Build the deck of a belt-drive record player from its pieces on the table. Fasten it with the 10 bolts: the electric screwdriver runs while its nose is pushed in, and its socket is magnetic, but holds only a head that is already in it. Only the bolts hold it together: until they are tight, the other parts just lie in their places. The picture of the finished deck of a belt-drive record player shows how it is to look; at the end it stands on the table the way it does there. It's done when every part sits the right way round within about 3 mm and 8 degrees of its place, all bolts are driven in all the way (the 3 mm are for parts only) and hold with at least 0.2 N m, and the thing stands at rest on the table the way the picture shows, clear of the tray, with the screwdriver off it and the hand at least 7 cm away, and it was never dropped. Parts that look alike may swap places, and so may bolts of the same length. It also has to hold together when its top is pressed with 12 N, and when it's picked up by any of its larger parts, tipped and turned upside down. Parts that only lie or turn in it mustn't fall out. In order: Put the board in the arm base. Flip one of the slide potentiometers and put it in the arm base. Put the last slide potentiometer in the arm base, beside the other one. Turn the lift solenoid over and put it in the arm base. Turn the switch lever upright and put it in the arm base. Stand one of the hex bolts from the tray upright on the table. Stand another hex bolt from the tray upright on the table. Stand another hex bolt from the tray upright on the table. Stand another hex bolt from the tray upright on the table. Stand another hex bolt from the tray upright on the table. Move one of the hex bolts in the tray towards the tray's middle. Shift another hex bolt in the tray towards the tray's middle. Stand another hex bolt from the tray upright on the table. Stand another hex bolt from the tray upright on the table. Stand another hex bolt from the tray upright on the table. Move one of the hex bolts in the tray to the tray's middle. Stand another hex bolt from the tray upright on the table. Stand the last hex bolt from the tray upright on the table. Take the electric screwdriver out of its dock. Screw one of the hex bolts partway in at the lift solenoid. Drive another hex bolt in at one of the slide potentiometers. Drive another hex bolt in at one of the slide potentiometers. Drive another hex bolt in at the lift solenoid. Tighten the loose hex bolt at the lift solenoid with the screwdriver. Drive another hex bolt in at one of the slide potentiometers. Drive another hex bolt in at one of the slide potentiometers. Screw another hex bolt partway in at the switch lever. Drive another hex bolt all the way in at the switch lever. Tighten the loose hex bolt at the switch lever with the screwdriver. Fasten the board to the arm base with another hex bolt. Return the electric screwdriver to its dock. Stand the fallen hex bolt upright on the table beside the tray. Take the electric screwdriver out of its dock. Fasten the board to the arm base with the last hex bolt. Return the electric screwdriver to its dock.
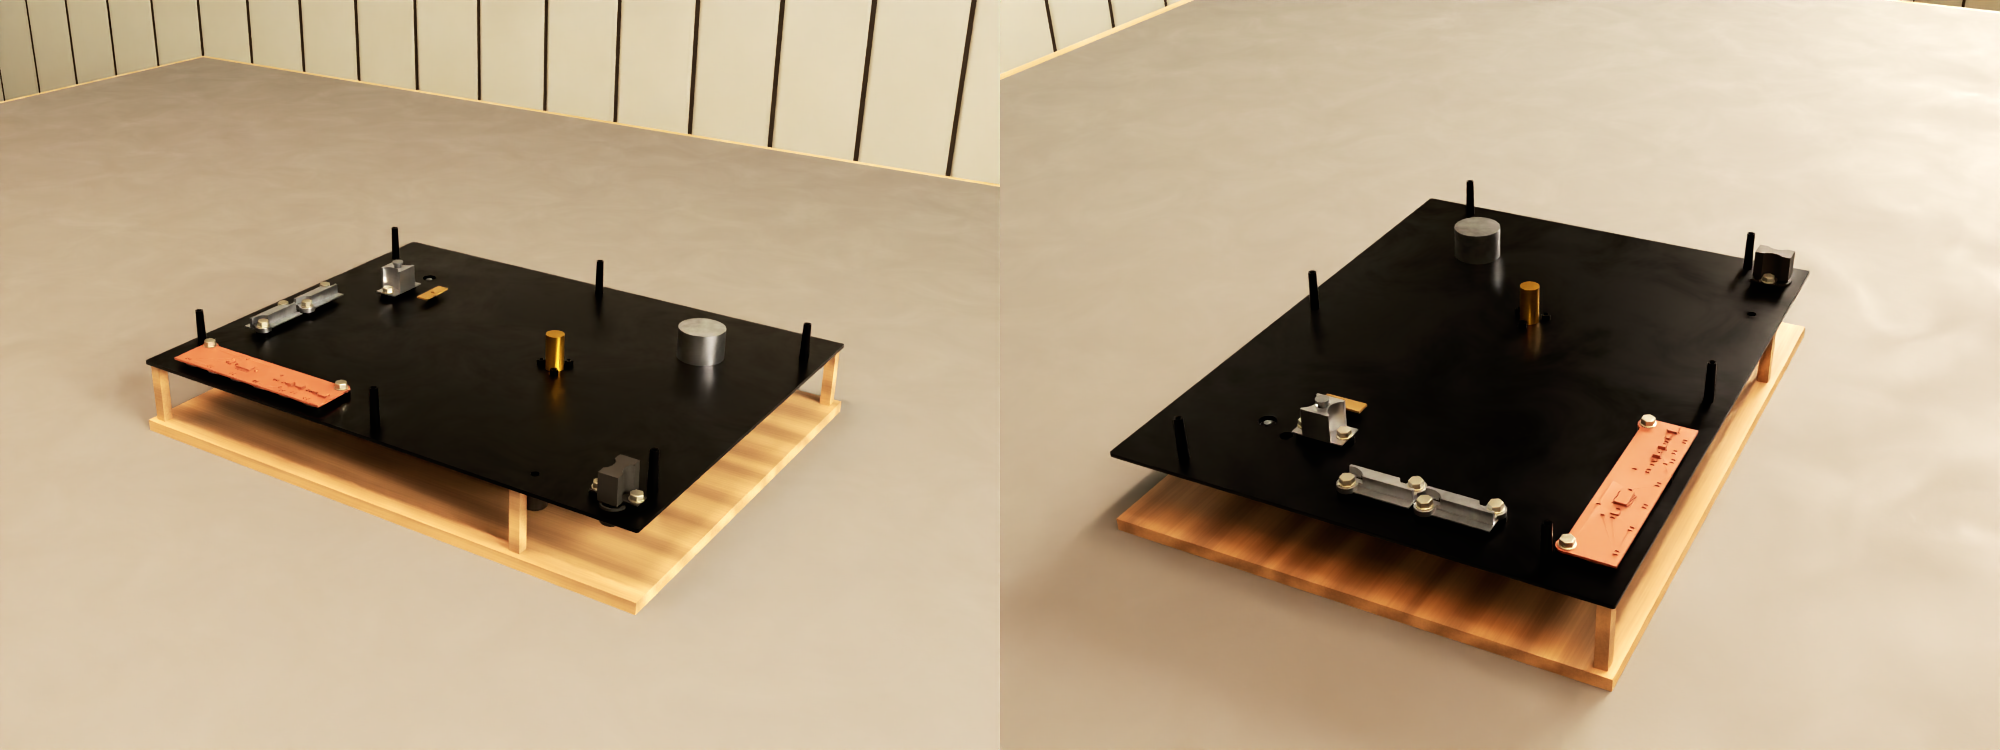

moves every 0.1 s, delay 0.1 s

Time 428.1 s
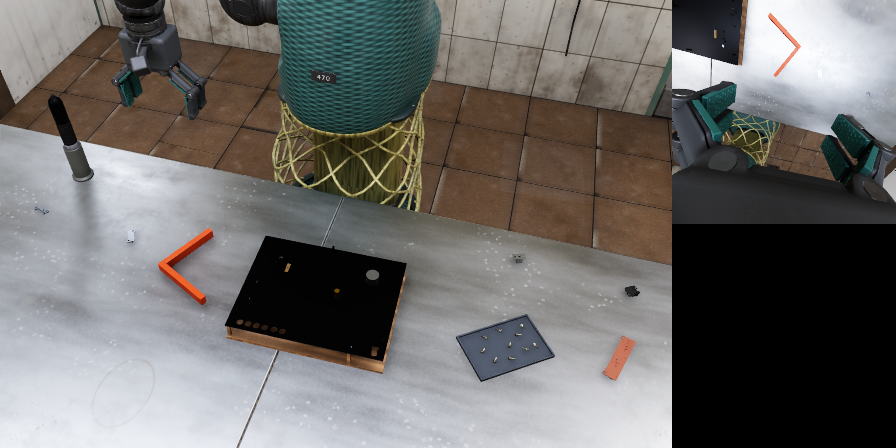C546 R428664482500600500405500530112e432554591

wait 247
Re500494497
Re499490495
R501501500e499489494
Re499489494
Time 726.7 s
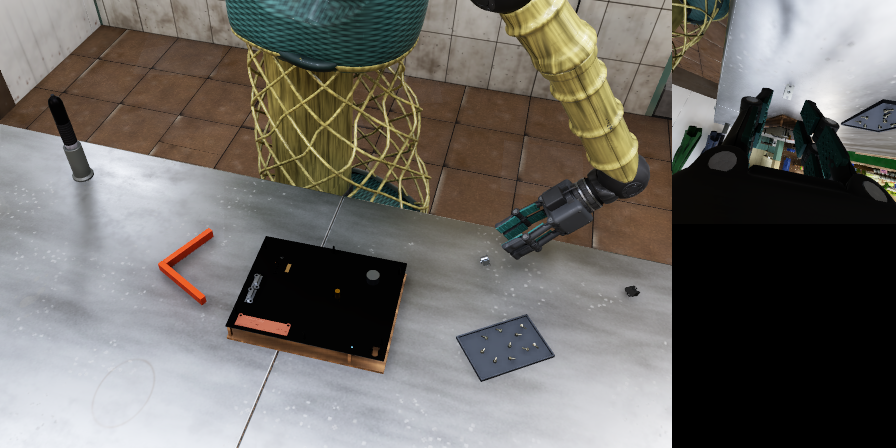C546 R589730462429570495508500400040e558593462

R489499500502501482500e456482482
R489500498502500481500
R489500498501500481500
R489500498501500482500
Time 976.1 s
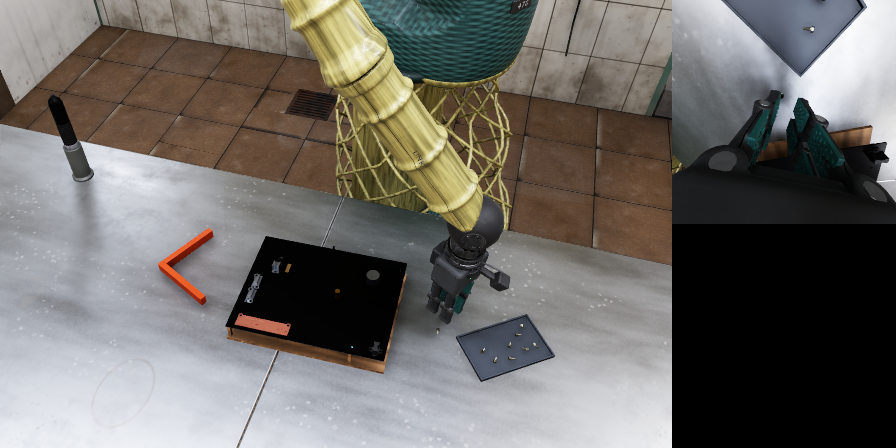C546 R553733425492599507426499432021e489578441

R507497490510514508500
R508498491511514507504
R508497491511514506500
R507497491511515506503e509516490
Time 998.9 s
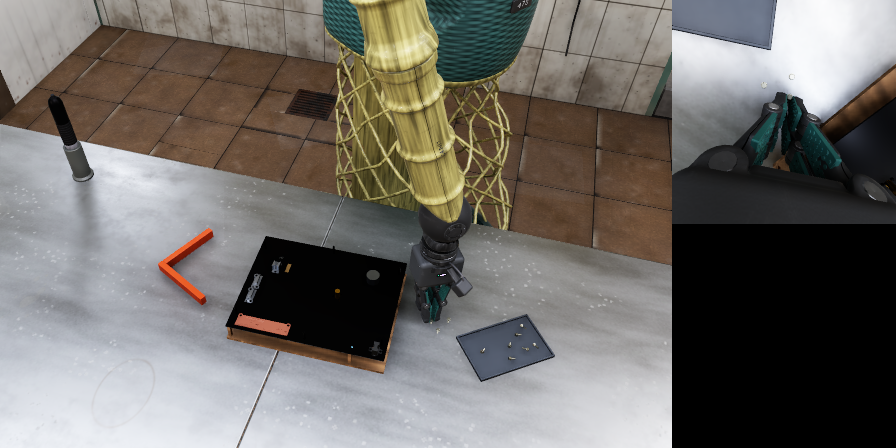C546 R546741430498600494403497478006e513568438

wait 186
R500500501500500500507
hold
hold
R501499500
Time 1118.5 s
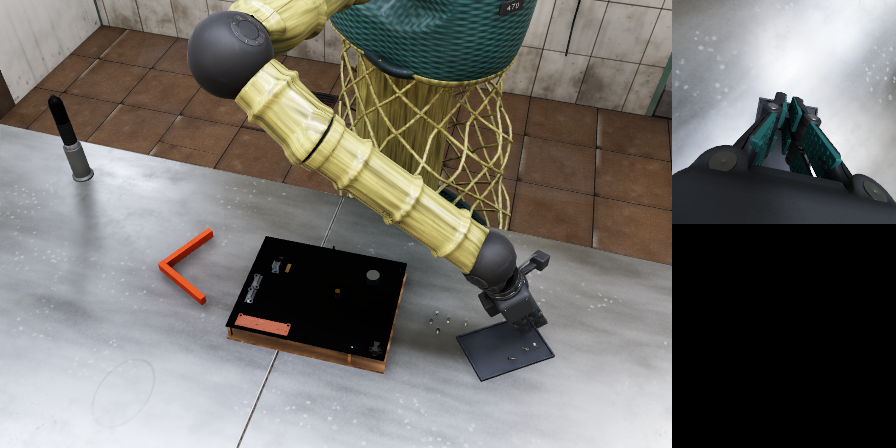C546 R588734417549586512524500403007e467615442

R495500500500487500500
R493500501500484500500
R492500500500483500500
R493499500500483500500
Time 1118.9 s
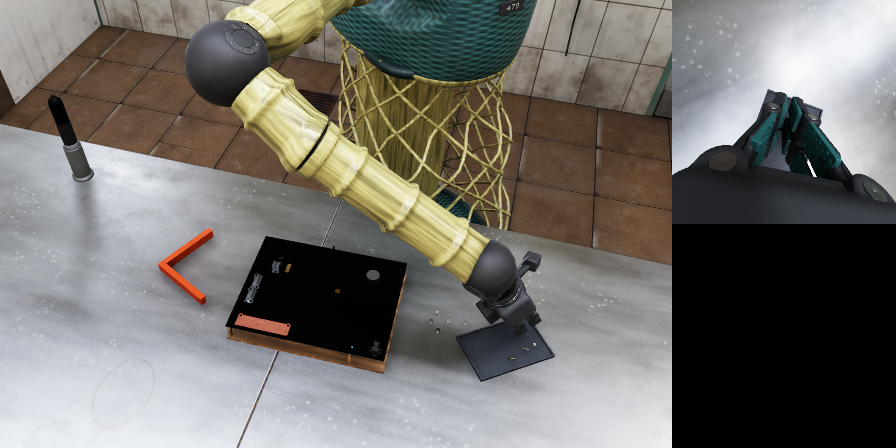C546 R586734417546586521543500410007e466618443

R492500500500483501500
R492500500500483500500e503507498
R492500501500484500500
R493500501500486500500
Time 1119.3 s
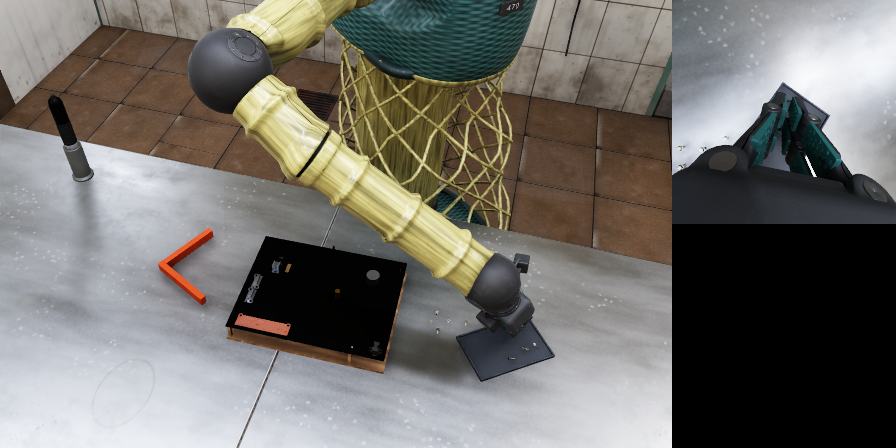C546 R582734417539586532564500423007e467621442

R496500500500489500500
R498500500500492501500
R498500500500494501500
hold
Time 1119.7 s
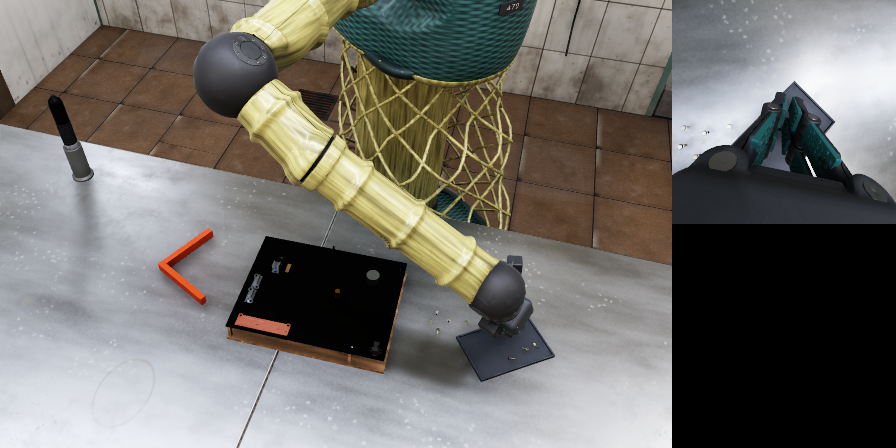C546 R580734417533587538575500434007e469622441

R499500500500499500500
hold
hold
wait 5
R500502500
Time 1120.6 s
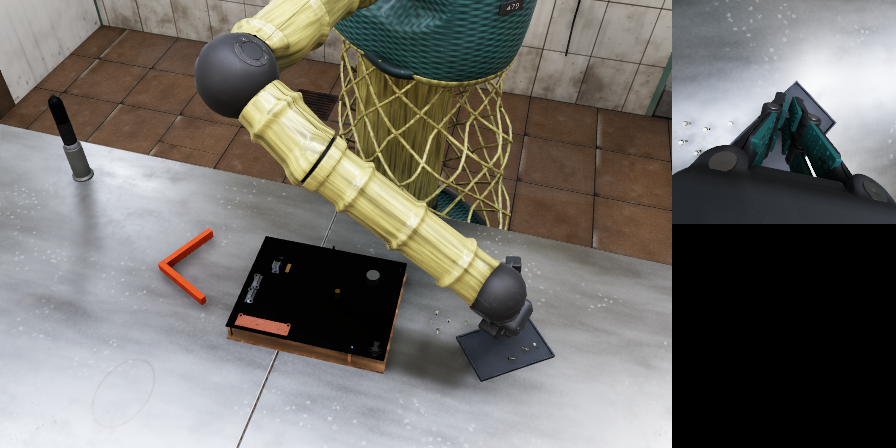C546 R580734417532587538576500435007e469622441

R500504500
R501506501
R501505501
R500504501
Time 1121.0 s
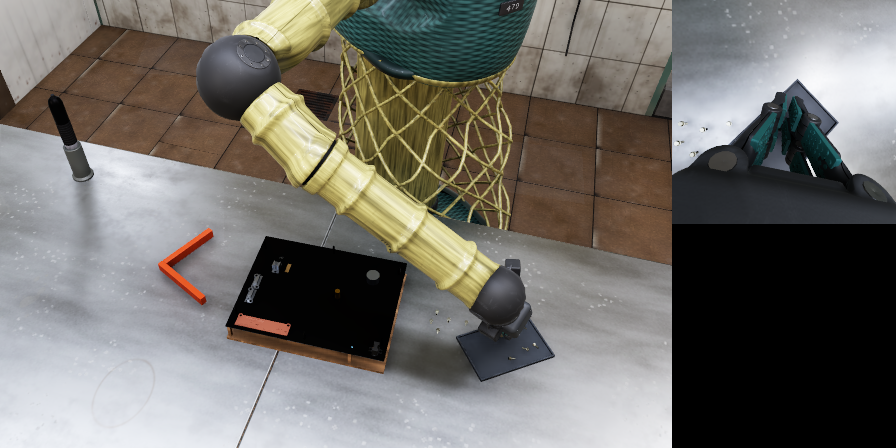C546 R580736417532587538576500435007e470623441

R500504500
R501503501
R501502501
R500502501
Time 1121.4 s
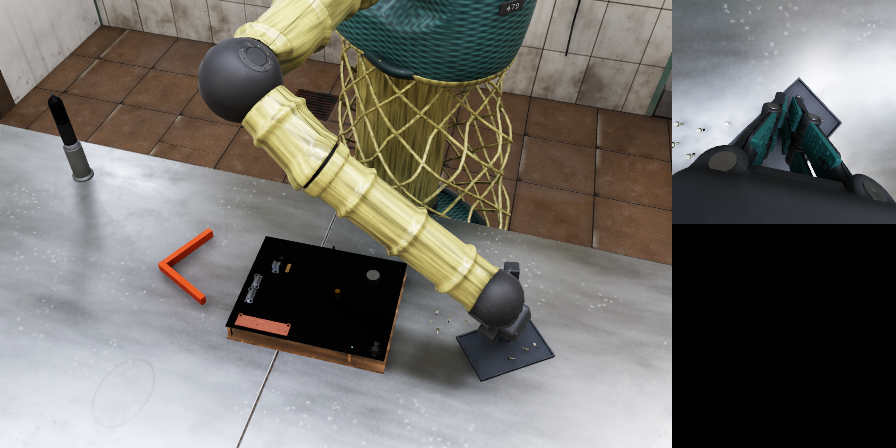C546 R580738417532587538576500435007e470623440

R500502501
R501502501
R501502500e499504500
R501502500
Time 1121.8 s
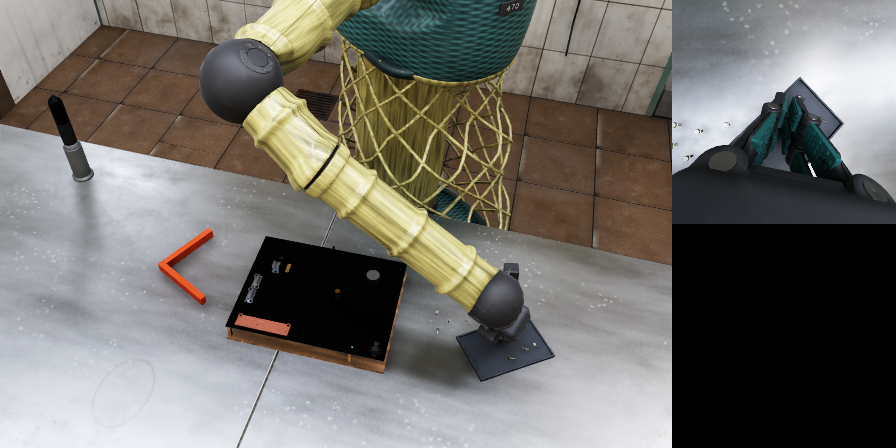C546 R580739417532587538576500435007e471624440

R500500501
hold
hold
hold
hold
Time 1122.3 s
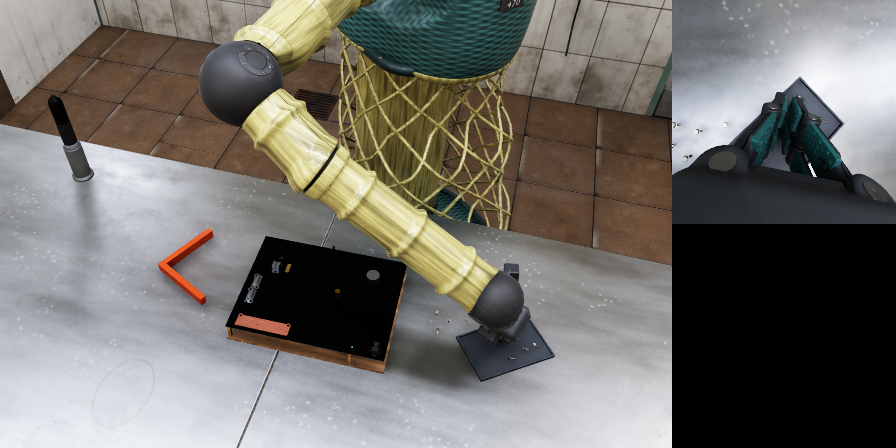C546 R580739417532587538576500435007e470624440

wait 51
R500499500500500500504
hold
hold
hold
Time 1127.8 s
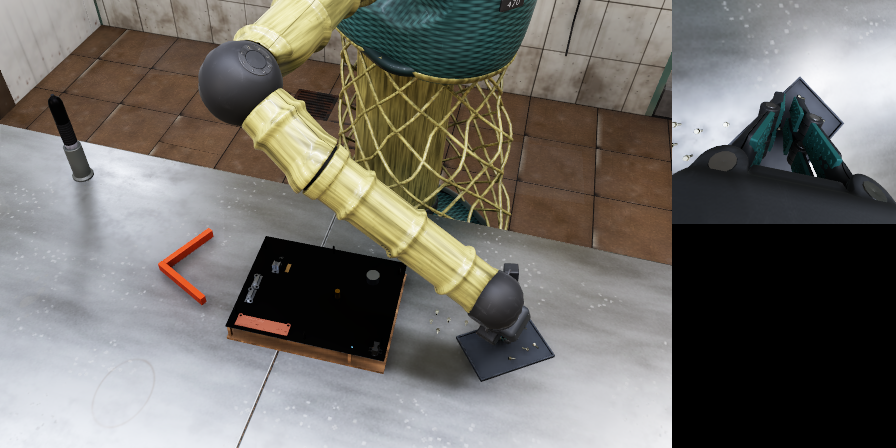C546 R580739417532587538576500435011e470624440

hold
R500497501
R500494501
R501490501
R501486500
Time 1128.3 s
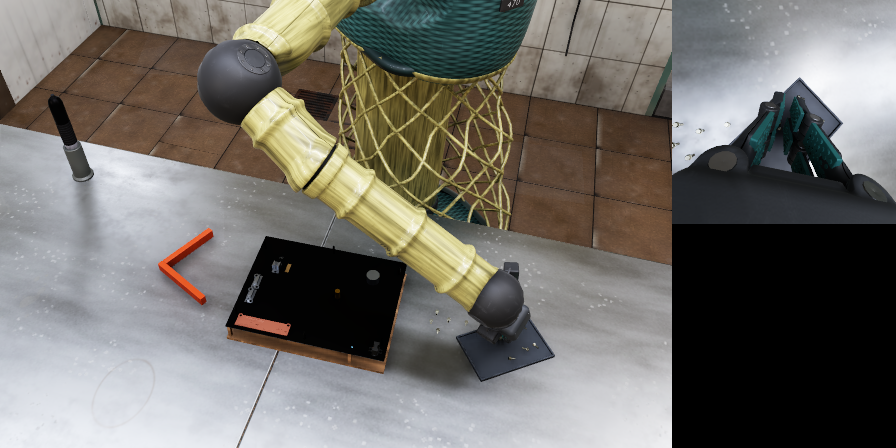C546 R579738417532587538576500435011e470624441

R501488499500502500500
R501495497500506500500
R501500495500510500500
R501500493500513500500
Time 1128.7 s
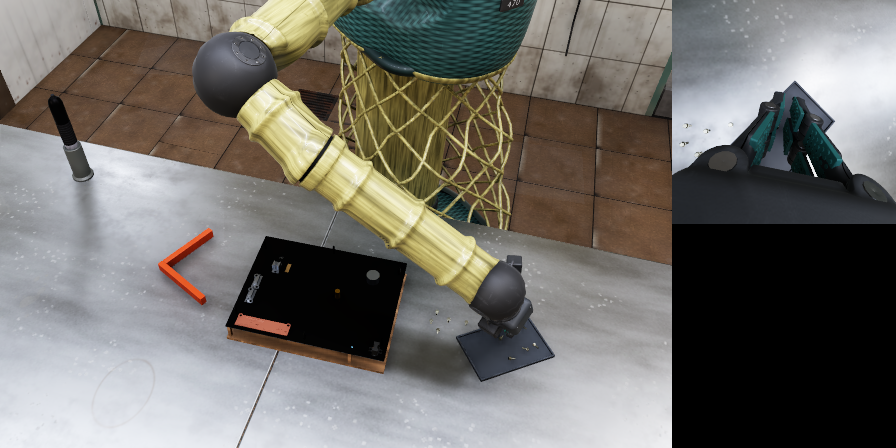C546 R580734417534587537573500432011e468622441

R501500491500515500500
R501500490500517500500
R501499490500517500500e491500505
R501499491500517500500
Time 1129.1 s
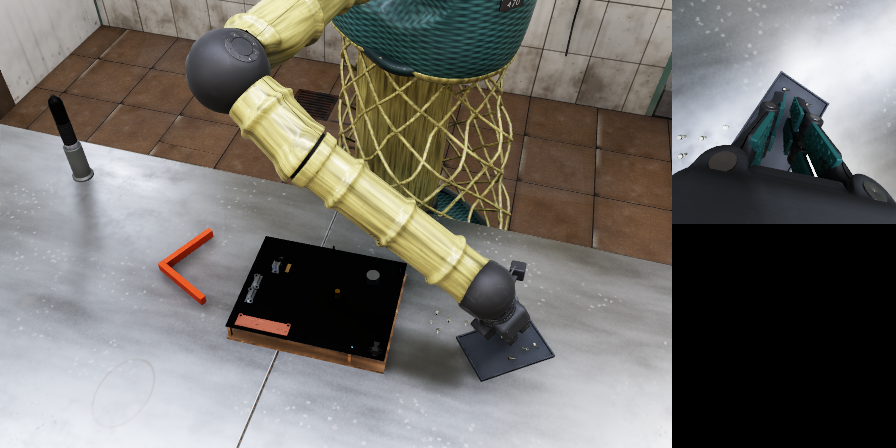C546 R580734413541587529557500418011e466621443

R501500491500517500500
R502499490499517500500
R502499490499516500500
R502499491500515500500
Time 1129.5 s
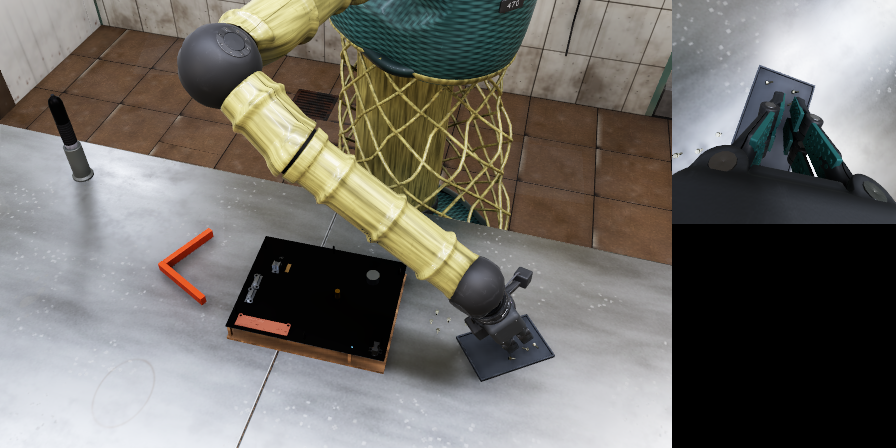C546 R580734408547587518535500406011e463619444

R501499493500513500500
R500500495500511500500
R500500496499508500500
R500500497500505500500
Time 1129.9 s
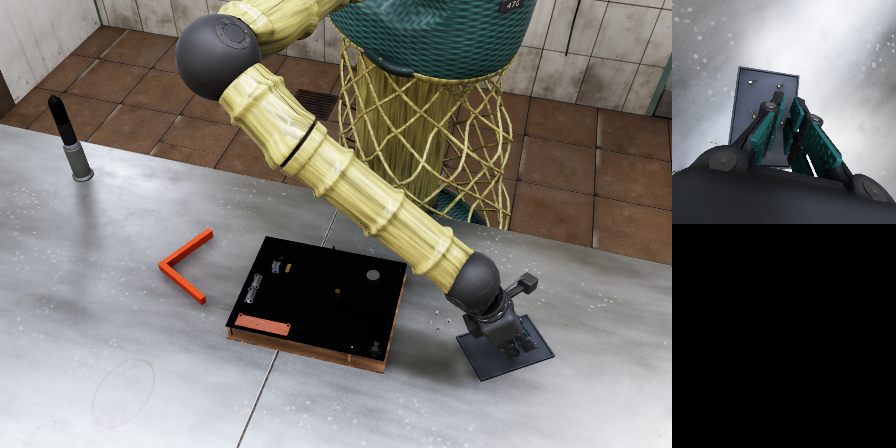C546 R581734405549587508516500401011e463617445

R501500499500503500500
hold
R500499500
hold
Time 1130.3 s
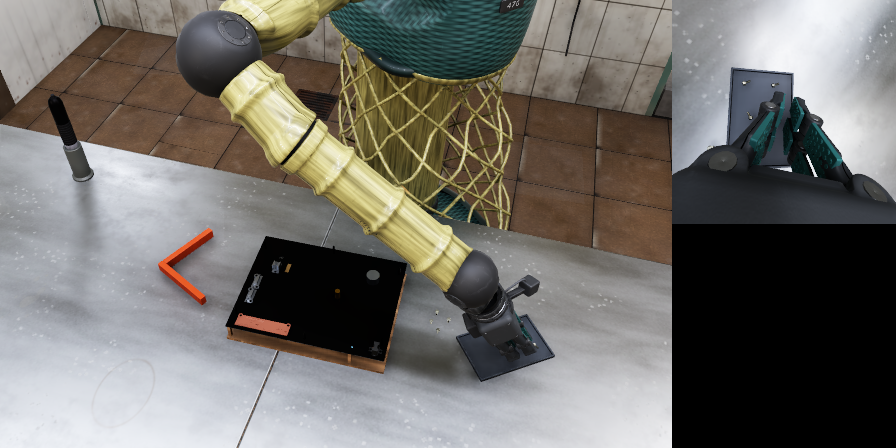C546 R581734404550586505510500401011e463616445

hold
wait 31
R501500501
R502501501
R504503501
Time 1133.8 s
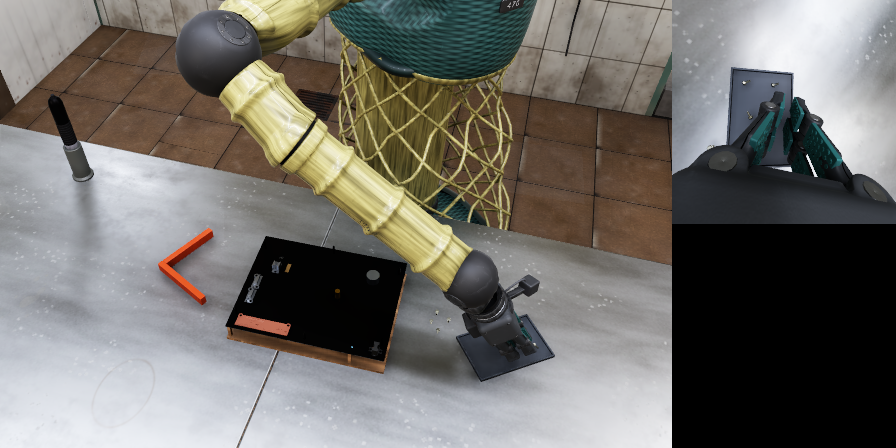C546 R581734404550586505510500401011e463615445

R504503500
R504503500e502504498
R503503501
R503503501
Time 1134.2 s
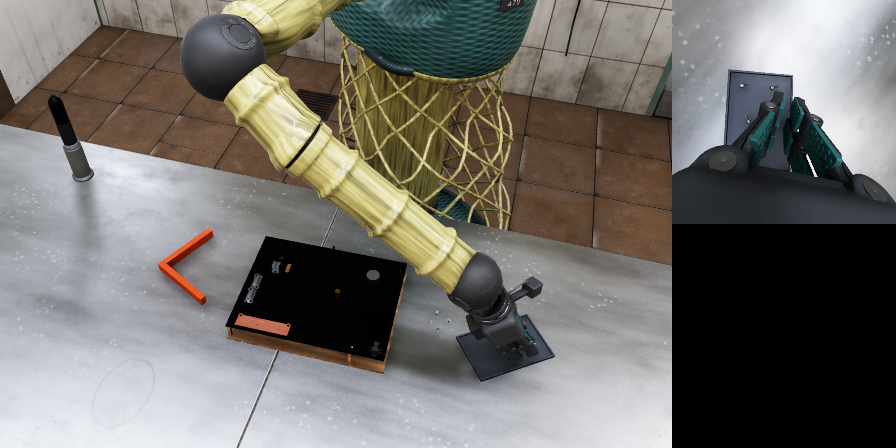C546 R582736404550587506510500401011e465616444

R503504501
R503503500
R502503500
R501503500
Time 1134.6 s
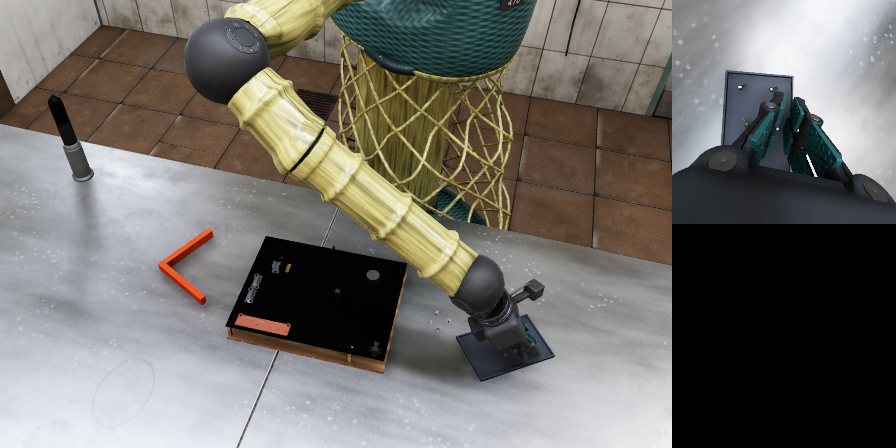C546 R583737404550587505510500401011e466617443

R501502500
R501502501
R501502501
R501502501
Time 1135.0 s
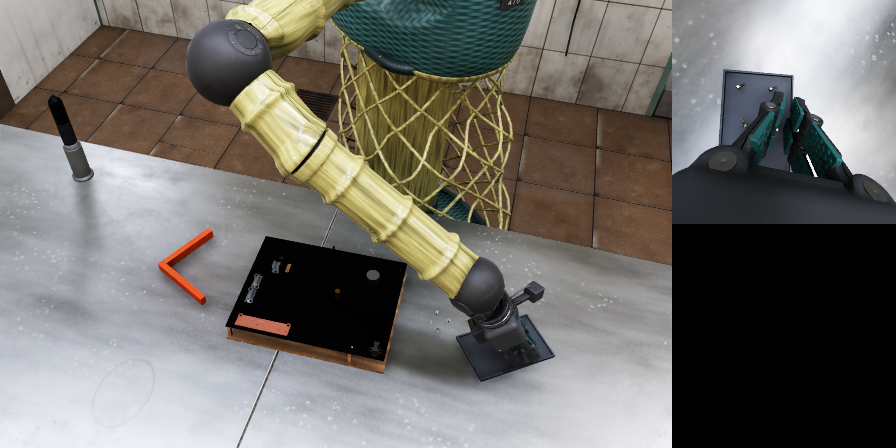C546 R584739404550586505510500401011e467618442

R501502501
R500502501
R500502500
R500500500
hold
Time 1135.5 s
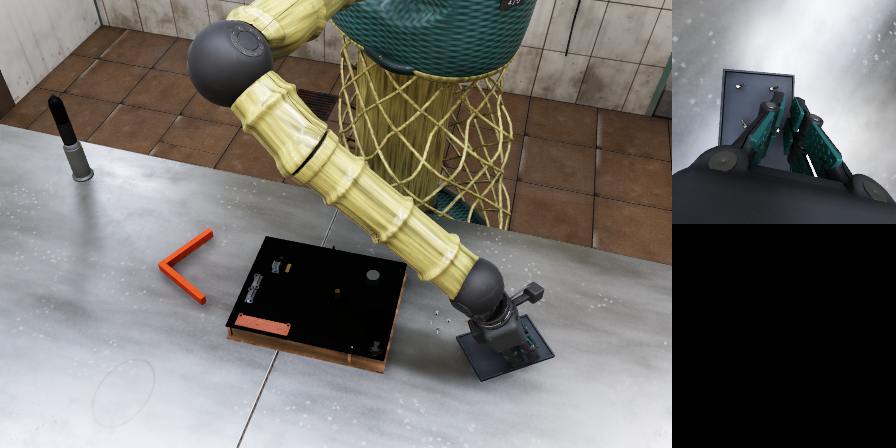C546 R584739404550586505510500401011e467618442

hold
hold
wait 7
R499499500500500500497
hold
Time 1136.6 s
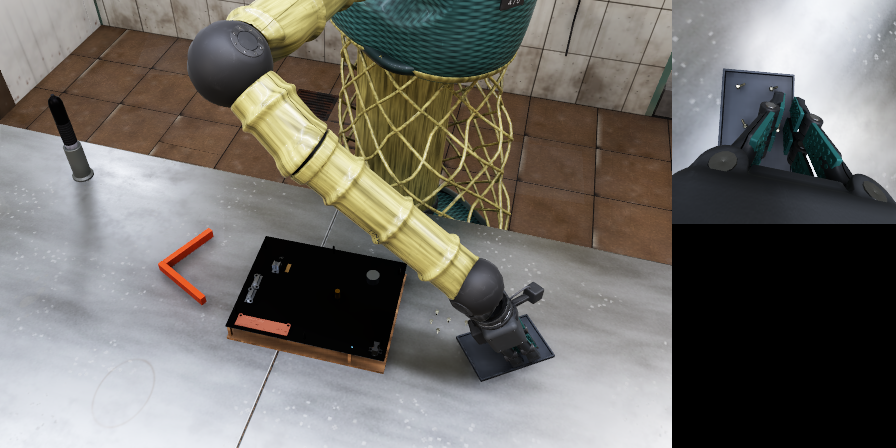C546 R584739404550586505510500401011e467618442

hold
hold
hold
hold
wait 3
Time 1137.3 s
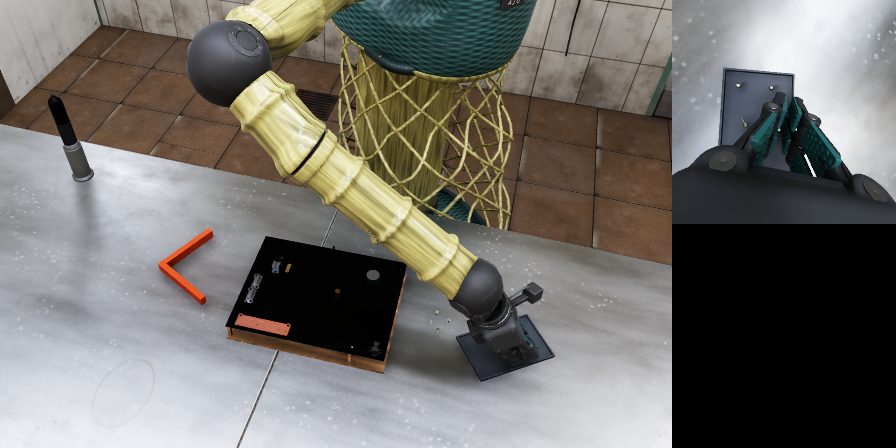C546 R583739404550586505510500401007e467618442

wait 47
R500498500
R500495500
R500492501
R500491501
R500490501
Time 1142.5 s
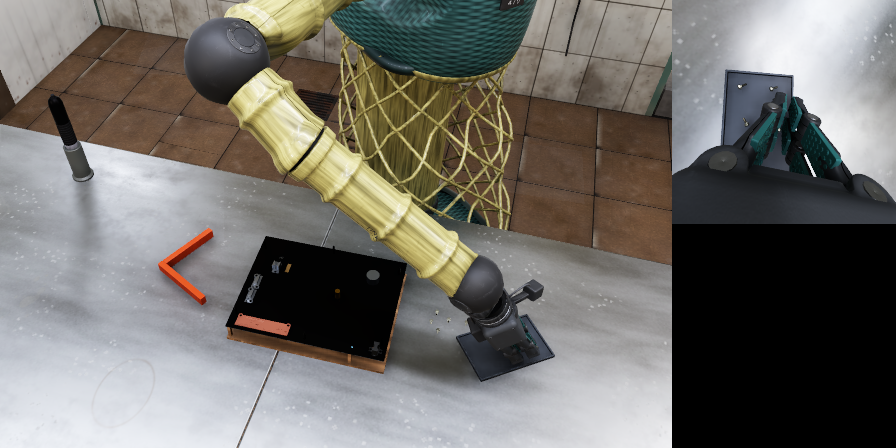C546 R583737404550586505510500401007e466617443

R500491501500499501500
R500494501500496501500
R501498501500492500500
R500500502500489500500
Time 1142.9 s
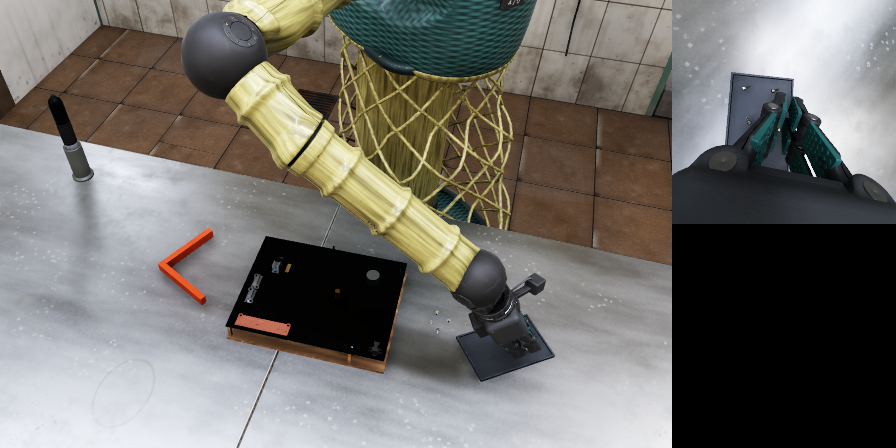C546 R583734404549587507514500401007e465615443

R499501504500486500500
R500500505500484500500
R500500505500483500500
R500500504500483500500
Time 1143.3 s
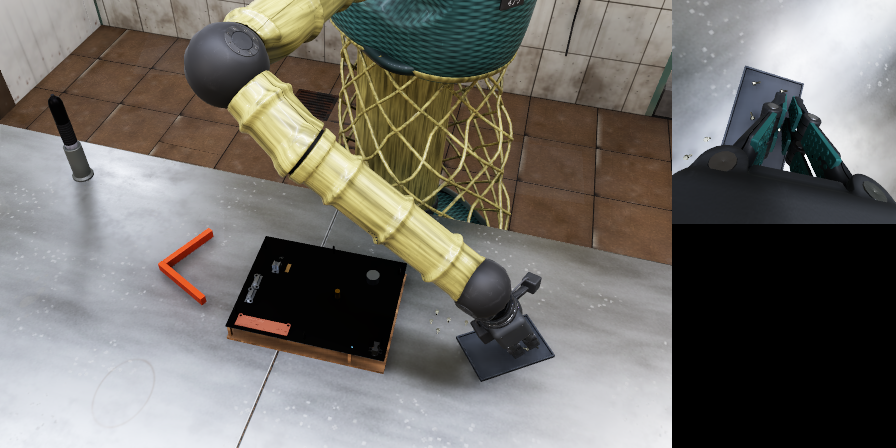C546 R583734406547587517535500406007e466619443

R500500504500484500500
R500500504500484500500e506508497
R500499504500483500500
R499499504500484500500
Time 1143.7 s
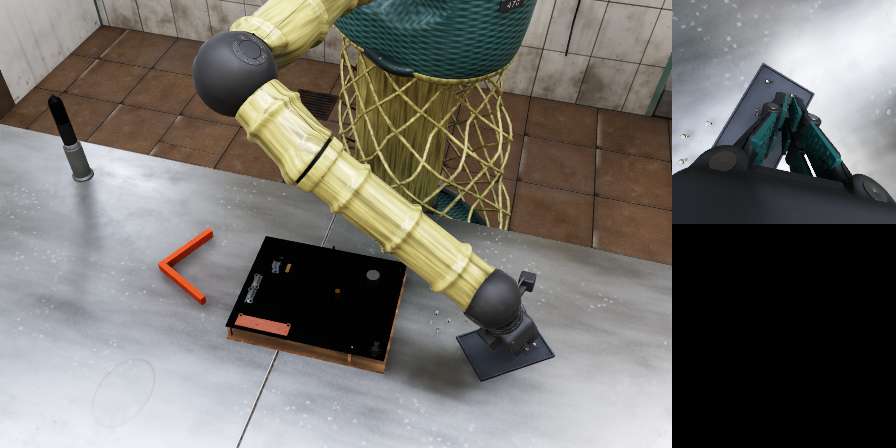C546 R583735408541587528557500418007e468621441

R500499503500485500500
R500501504500488500500
R500499502500491500500
R500499501500494500500
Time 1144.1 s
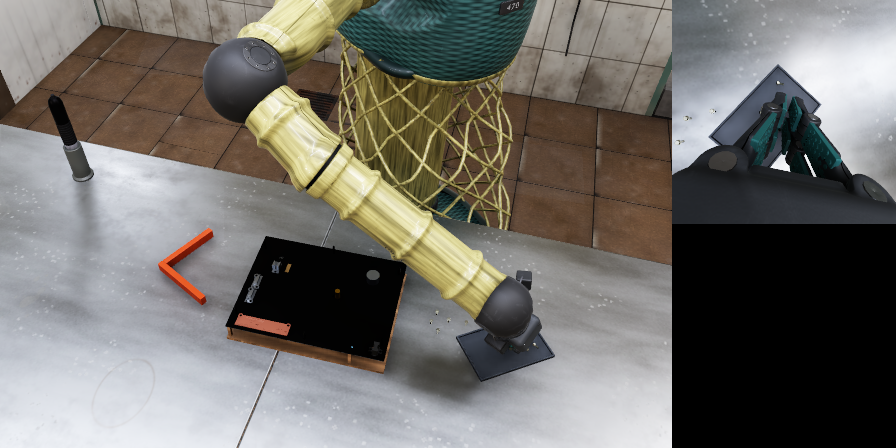C546 R582734409535587536572499431007e472623440

R500500501500496500500
R500500502500497501500
hold
R501499500500500500500
